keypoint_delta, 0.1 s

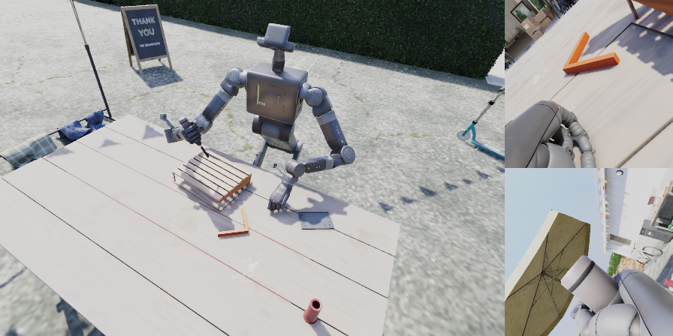R -183 586 968, 87 -50 6, 0 -12 -99, 0, tips 37 65 102, 20 35 72, 5 33 72, -9 29 68, -21 28 67. L 153 954 831, -3 100 -5, 61 6 79, 0, tips 18 -41 104, 19 -54 106, 7 -45 63, -10 -43 56, -22 -41 51. Base. Camera 948, 3 65 76, 100 -5 0

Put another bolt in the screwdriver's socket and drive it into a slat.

R500498500501502500501502500t497506496i503510483m500509485r499514484l499511480 L500504501502501501502501501t500499500i500502500m500501503r500501503l501501501 B500500500
